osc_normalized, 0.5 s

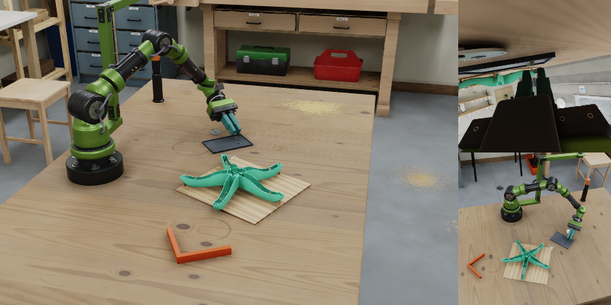R 353 343 34, 63 -59 -50, 68 73 0, 11. Camera 788 -1380 809, -23 87 -44, 97 25 -1

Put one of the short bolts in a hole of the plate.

[0.001, -0.001, -0.068, 0.000, 0.000, 0.000, 0.77]
